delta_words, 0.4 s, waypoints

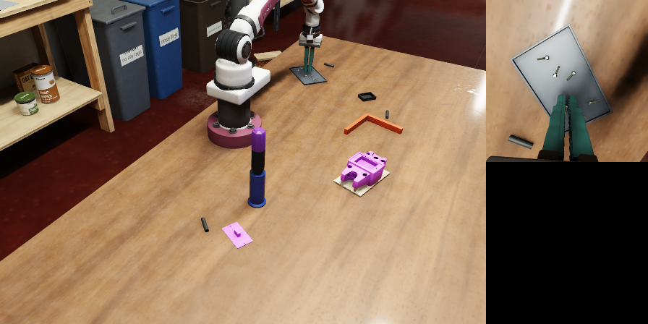R 256 749 1584, 0 100 0, -96 0 28, 5. Camera 1528, 0 61 79, 100 0 0

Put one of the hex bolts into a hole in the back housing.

R right 27 up 36 near 26 tipaway 1 cw 9 tipleft 3 close 5
